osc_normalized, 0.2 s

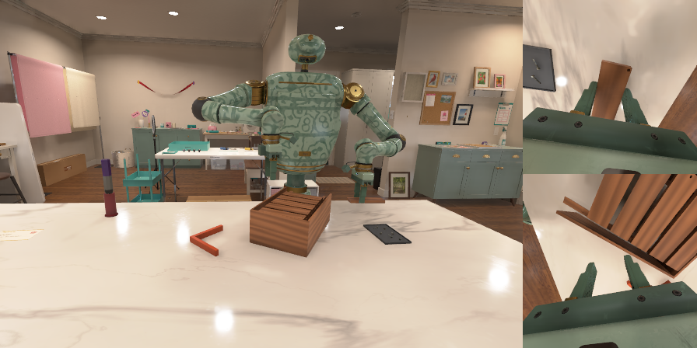R 399 -198 189, 0 2 -100, 98 18 1, 48. L 337 197 73, -1 -1 -100, -100 4 1, 43. Base. Camera 1358 -336 417, -97 11 -23, 10 99 2

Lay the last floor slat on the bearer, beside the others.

[0.002, 0.056, 0.032, 0.147, -0.012, 0.086, -0.08, 0.008, -0.043, 0.079, -0.088, -0.015, -0.060, 0.41, 0.000, 0.000, 0.000]
